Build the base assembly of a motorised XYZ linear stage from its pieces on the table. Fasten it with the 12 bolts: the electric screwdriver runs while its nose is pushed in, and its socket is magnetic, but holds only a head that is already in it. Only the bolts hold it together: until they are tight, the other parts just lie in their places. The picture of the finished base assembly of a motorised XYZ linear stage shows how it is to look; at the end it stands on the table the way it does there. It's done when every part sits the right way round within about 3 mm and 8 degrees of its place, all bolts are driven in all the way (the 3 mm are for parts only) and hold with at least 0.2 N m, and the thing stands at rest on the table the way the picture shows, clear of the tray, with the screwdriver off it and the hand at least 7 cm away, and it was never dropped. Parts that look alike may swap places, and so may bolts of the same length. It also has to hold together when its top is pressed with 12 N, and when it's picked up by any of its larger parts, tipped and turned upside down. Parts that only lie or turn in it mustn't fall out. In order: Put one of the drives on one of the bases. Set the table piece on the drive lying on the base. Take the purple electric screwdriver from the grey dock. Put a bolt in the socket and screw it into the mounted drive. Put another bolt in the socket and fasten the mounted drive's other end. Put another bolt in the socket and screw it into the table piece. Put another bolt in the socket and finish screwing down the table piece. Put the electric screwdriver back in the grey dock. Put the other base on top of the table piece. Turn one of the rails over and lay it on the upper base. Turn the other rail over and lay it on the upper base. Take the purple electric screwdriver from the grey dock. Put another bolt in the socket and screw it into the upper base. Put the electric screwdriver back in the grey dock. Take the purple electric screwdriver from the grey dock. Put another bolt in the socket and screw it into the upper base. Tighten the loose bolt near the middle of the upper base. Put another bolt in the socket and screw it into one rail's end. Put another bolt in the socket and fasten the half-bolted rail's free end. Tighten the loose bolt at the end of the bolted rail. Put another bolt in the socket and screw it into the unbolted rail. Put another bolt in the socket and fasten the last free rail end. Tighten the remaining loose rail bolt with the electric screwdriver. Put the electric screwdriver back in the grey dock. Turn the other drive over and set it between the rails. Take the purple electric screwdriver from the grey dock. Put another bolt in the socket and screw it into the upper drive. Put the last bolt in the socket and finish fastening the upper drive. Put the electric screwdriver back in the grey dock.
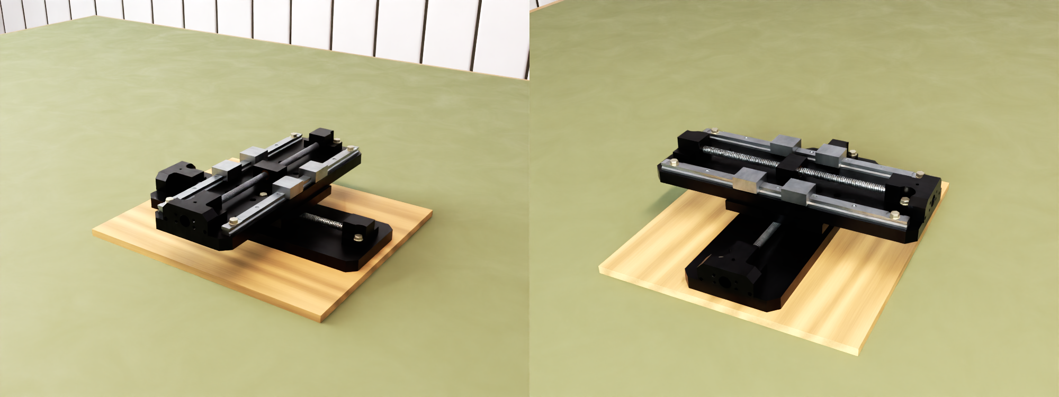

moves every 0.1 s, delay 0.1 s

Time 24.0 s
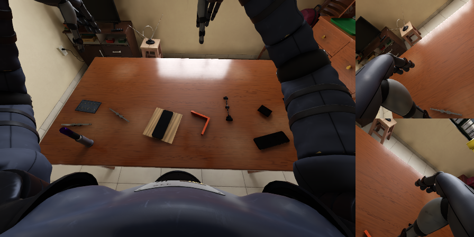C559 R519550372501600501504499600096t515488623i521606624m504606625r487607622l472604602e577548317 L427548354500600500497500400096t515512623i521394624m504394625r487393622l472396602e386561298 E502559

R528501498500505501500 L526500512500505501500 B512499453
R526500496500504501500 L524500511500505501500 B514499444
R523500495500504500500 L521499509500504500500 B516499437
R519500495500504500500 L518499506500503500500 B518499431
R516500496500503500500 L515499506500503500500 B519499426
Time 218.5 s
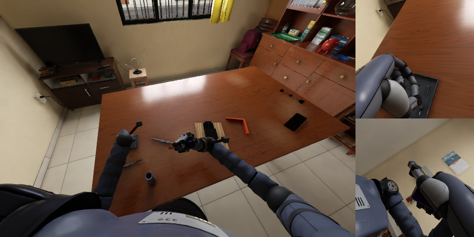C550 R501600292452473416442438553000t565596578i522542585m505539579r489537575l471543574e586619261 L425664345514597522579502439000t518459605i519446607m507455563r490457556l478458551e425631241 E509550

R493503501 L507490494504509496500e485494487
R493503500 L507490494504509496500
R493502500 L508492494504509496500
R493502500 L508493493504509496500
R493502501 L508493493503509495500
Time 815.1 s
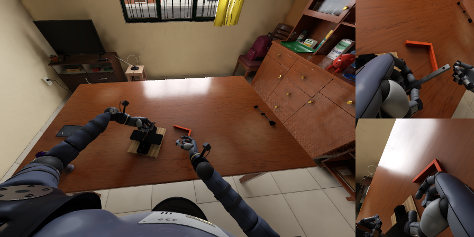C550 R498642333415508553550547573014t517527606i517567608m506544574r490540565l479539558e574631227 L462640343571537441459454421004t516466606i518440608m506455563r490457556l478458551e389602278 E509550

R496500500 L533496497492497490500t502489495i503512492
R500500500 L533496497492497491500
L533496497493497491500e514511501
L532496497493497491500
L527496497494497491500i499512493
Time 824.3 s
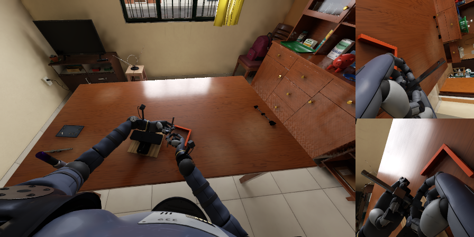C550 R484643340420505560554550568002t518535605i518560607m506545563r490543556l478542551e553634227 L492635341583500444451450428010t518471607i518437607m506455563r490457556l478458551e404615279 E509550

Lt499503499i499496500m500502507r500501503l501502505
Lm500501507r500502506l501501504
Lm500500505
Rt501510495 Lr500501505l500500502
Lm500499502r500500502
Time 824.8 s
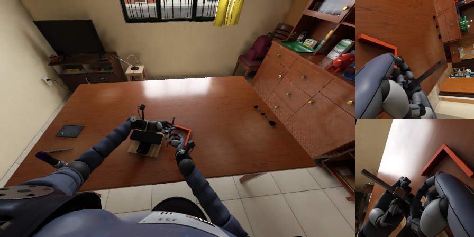C550 R484643340420505560554550568002t518535605i518560607m506545563r490543556l478542551e553634228 L492635341583500444451450428014t517474606i517432607m506457571r490460562l479461556e404615279 E509550

Lt500501500r500500502l500500502
L497500502l500500502
L488499508
L481499513
L478499515l501500501
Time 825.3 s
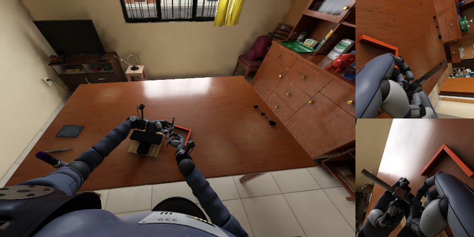C550 R484643340420505560554550568002t518535605i518560607m506545563r490543556l478542551e552634228 L491635342583500444451450428016t517475606i517432607m506456574r490460566l478461558e403614279 E509550

L478500515
L481500513
L485500511
L490500508
L494500504
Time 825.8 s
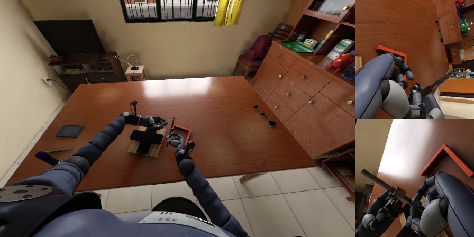C550 R485643340420505560554550568002t518535605i518560607m506545563r490543556l478542551e553634227 L480635349583500444451450428016t517475606i517432607m506456574r490460566l479461559e403612283 E509550

hold
Rt501510496
hold
hold
hold
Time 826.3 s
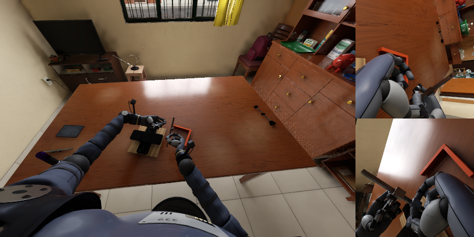C550 R485643340420505560554550568003t518535605i518560607m506545563r490543556l478542551e553634228 L477635351583500444451450428016t517475606i517432607m506456574r490460566l479461559e403611284 E509550

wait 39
Ri502489493
hold
R502500500
R518501501i502489494
R536503503
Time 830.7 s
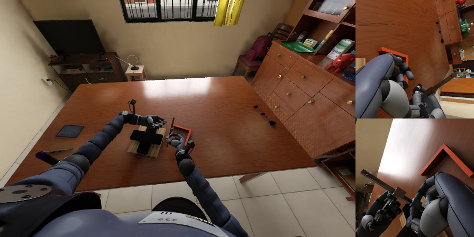C550 R485643340420505560554550568003t518535606i518560606m506545563r490543556l478542551e553634227 L477635350583500444451450428016t517475606i517432607m506456574r490460566l479461559e403611284 E509550

R547503504e543497502
R549501504
R548499505
R547499506e544490504
R546499506t501511495
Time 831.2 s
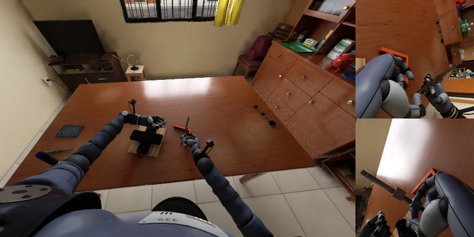C550 R507644342420506560554550567003t518535606i518560606m506545563r490543556l478542551e573632228 L477635350583500444451450428016t517475606i517432607m506456574r490460566l479461559e403611284 E509550

R546500506
R547502506
R548504506
R543506505
R536507505i502489495
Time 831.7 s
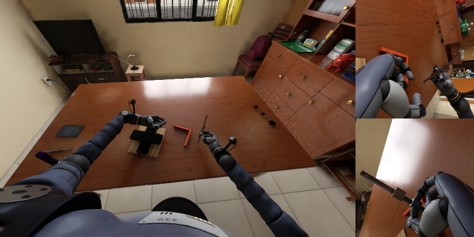C550 R532644345420505560554550568003t517535606i518560606m506545563r490543556l478542551e593624229 L477635350583500444451450428016t517475606i517432607m506456574r490460566l479461559e403611284 E509550

R525506503
R515504502
R507503500i502489494
R502501500
hold
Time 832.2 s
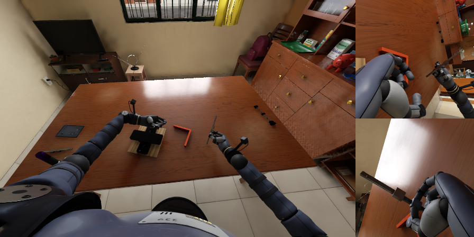C550 R544647347420505560554550568003t517535606i518560607m506545563r490543556l478542551e601619230 L477635350583500444451450428016t517475606i517432607m506456574r490460566l479461559e403611284 E509550

hold
hold
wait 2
R499499500 L499500500 B502500505
R494499502500499500500 L493500499500499500500 B507500516
R485500506500496500500 L484500498500496500500 B513500531
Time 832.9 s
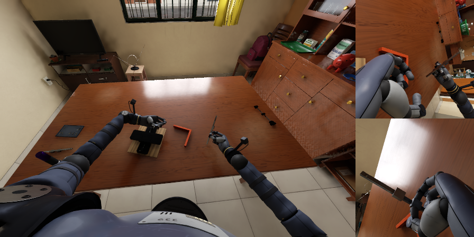C550 R544647347420505560554550568003t517535606i518560607m506545563r490543556l478542551e601620230 L477635351583500444451450428016t517475606i517432607m506456574r490460566l479461559e403611284 E509550

R476501511500494500500 L475501497499494500500 B519501546
R472501512500494500500 L471501496499494500500 B524501558
R474500509500495500500 L473501495500495499500 B528502565
R480500506500496500500 L479500494500496499500 B530502570
R485499504500496500500 L485500495500497500500e488495489 B531502573
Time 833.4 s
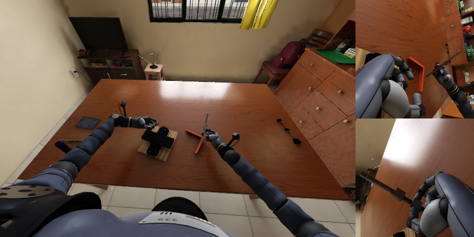C550 R533647351415505553548550572003t517535606i518560607m506545563r490543556l478542551e599620238 L466635348588500452458450424016t517475606i517432607m506456574r490460566l479461559e396610276 E509550

R490499502 L491500497500498500500 B531502573
R497500501 B530502570
R502500499 L502500500 B527502562
R509500497500502499500 L510499502500502500500 B522501551
R516499493500504500500 L517499503500504500500 B516501538
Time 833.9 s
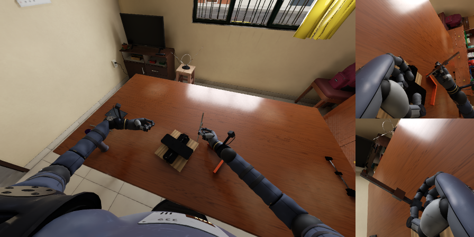C550 R529647352413505550545550574003t517535606i518560607m506545563r490543556l478542551e598620241 L462635347589499455460450423016t517475606i517432607m506456574r490460566l479461559e392609273 E509550

R523499491500505500500 L523498504500505500500 B511500525
R526499490500506500500 L526499505500506500500
R526499490500506500500 L527499505500506500500
R522500491500505500500t502511495 L523499503501505500500
R513499494 L514499501
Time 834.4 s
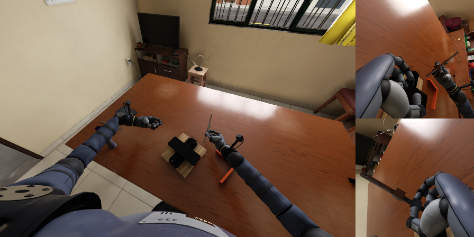C550 R541648348418506558552550569003t517535606i518560607m506545563r490543556l478542551e600620232 L473635350584499446453450427016t517475606i517432607m506456574r490460566l479461559e400611281 E509550

R505499497 L506500501500501500500
R501499500501501500500
R501500500 L501500501
L501500500
hold
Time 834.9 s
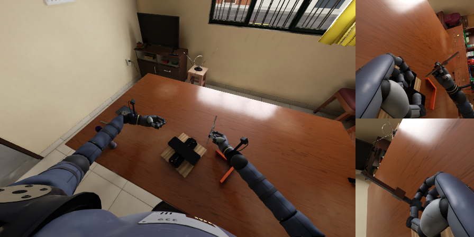C550 R544647347420505560554549568002t518535606i518560607m506545563r490543556l478542551e600620229 L477635350583499444451450428016t517475606i517432607m506456574r490460566l479461559e403611284 E509550

hold
hold
hold
hold
hold
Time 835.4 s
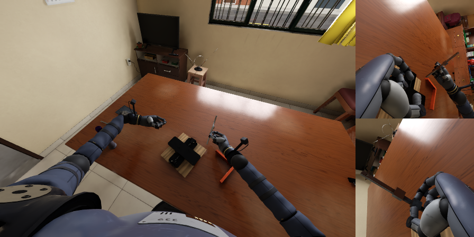C550 R545647347420505560554549568002t518535606i518560607m506545563r490543556l478542551e600620229 L477635351583499444451450428016t517475606i517432607m506456574r490460566l479461559e403611284 E509550

hold
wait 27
Re495503497
Re489507494
Re486508493
Re486508493
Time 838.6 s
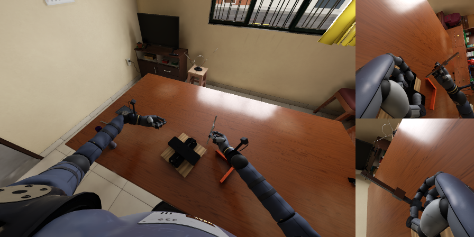C550 R544647347420505560554549568002t518535606i518560607m506545563r490543556l478542551e597622228 L477635351583499444451450428016t517475606i517432607m506456574r490460566l479461559e403611284 E509550

Re484509493
Re482509493
Re480509493
Re478510493
Re475510493
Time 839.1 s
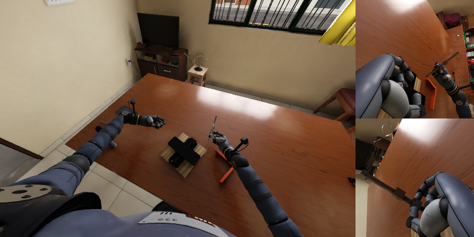C550 R545648347420505560554550568002t518535606i518560607m506545563r490543556l478542551e589626224 L477635351583499444451450428016t517475606i517432607m506456574r490460566l479461559e403611284 E509550

Re471510494
Re467510495
Re467509496
hold
hold
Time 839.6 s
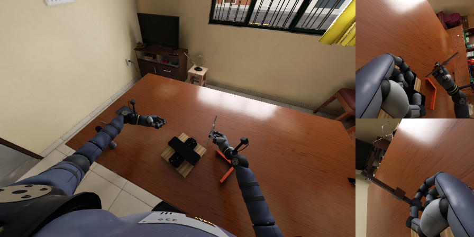C550 R545648347420505560554550568002t518535606i518560607m506545563r490543556l478542551e574631221 L477635351583499444451450428016t517475606i517432607m506456574r490460566l479461559e403611284 E509550

hold
hold
hold
hold
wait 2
R498500497499495498500
